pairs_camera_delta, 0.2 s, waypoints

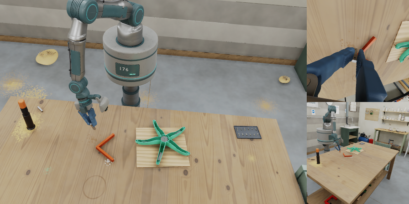R -329 118 1533, 20 84 51, 93 1 -38, 10. Base. Camera 1283, 6 -71 -70

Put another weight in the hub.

position x=+83 y=+10 z=-15 rotation rx=+4.0 ry=+15.0 rz=+6.3 grip=-5
